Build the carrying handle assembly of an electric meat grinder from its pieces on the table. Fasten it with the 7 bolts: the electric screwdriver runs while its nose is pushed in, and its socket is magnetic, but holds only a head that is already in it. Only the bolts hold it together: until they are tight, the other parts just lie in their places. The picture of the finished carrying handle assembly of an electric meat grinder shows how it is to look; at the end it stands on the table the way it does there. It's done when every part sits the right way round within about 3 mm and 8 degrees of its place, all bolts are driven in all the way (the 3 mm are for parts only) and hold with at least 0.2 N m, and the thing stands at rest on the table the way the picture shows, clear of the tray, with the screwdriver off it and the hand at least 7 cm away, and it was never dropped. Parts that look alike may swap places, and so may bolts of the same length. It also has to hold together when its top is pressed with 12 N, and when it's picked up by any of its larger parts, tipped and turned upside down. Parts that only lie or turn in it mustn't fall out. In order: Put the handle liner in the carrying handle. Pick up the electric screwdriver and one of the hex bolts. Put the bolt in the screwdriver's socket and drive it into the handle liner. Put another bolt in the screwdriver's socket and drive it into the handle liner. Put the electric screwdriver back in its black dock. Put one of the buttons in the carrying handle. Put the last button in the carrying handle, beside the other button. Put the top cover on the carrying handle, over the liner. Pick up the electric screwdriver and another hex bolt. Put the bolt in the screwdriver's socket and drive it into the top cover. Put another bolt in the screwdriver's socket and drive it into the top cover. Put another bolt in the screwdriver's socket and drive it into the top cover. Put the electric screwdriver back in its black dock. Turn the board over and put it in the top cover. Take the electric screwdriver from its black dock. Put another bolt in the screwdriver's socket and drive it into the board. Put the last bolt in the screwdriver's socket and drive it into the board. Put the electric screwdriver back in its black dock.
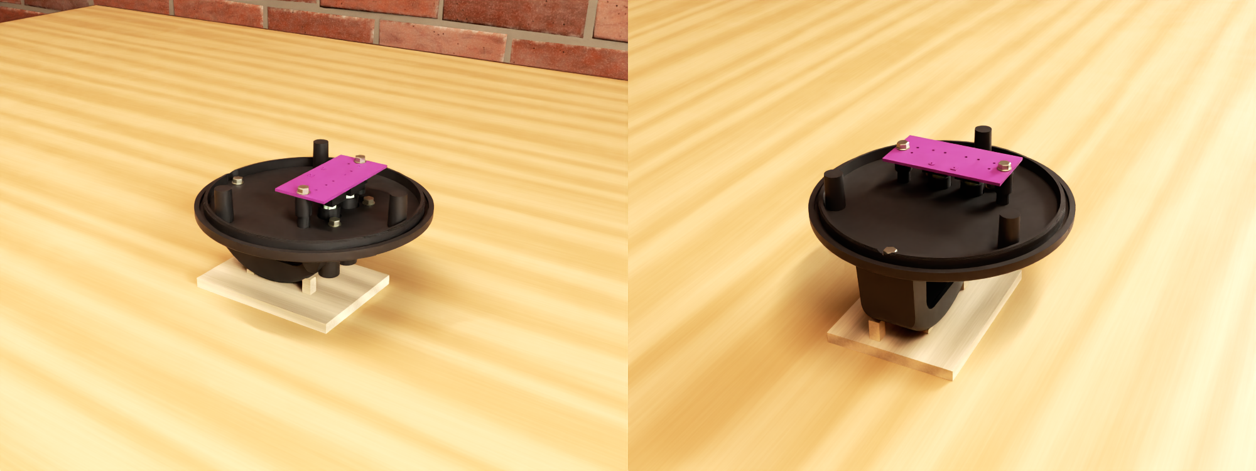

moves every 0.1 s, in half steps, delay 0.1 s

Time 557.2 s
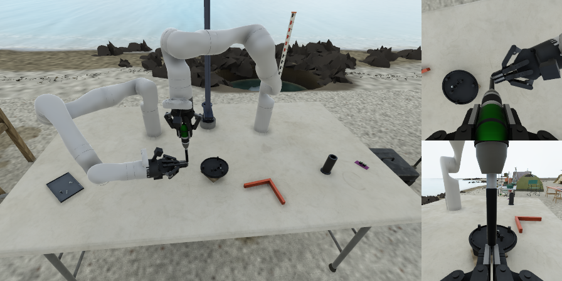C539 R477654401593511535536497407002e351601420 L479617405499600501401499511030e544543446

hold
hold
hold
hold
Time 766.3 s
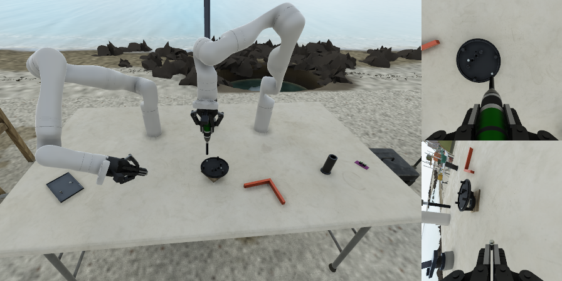C539 R436661394583549527472578444002e359564428 L500626425498600507401498511030e568528454

R554492507454474463500 L493492492500506500500
R552492507454476463500 L485484483500512500500
R556492507454476463500 L478474473500518500500
R556492507452478463500 L472468464500524500500
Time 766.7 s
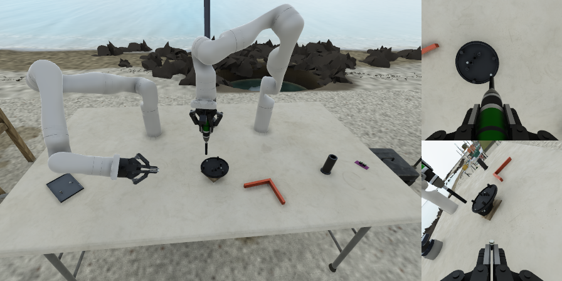C539 R449658395588535531506557418002e353577426 L497624423499600507402497518030e565530451

R554490507452482461500 L466466460500528500500
R554492507452484463500 L463466458500528500500
R556494509456486465500 L461468457500528500500
R558492510462490472500 L460476459500526500500
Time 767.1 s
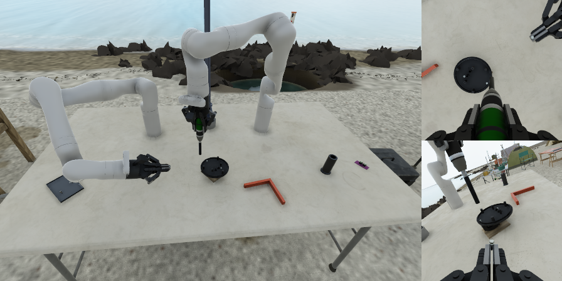C539 R460656396592523533528525407002e349588425 L491617415500600507406497535030e559535447

R557496514471492478500 L460480463500522500500
R555496513483496485500 L464490472498516500500
R547500515493498492500 L471498480498510500500
R533500512496500498500 L479504487
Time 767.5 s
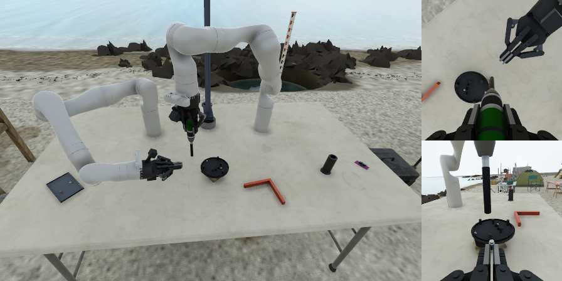C539 R474654399593514535536498407002e350600421 L482613407501600508414497551030e545546443

R521500509 L487504491500502500500
R510500505 L492502496
hold
hold
